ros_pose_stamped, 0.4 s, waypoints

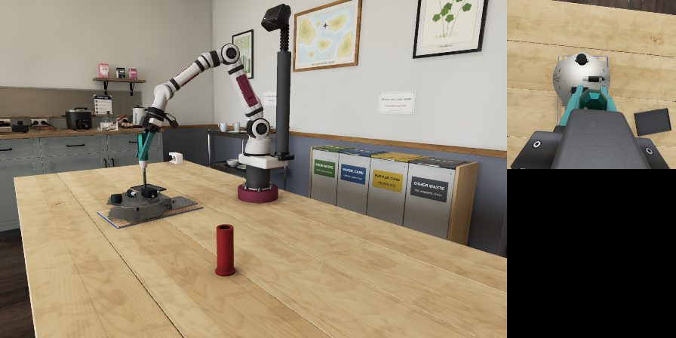R 439 -122 203, 41 0 -91, 0 -100 0, 31. Camera 809 1027 377, -60 -78 -19, -80 61 1
pose: {position: {x: 0.4388, y: -0.1221, z: 0.2028}, orientation: {x: -0.978, y: -0.001, z: -0.208, w: 0.000}}
gripper: {position: 0.0311}

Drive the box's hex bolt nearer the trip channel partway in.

pose: {position: {x: 0.4392, y: -0.1216, z: 0.1979}, orientation: {x: -0.978, y: -0.001, z: -0.208, w: 0.000}}
gripper: {position: 0.0002}
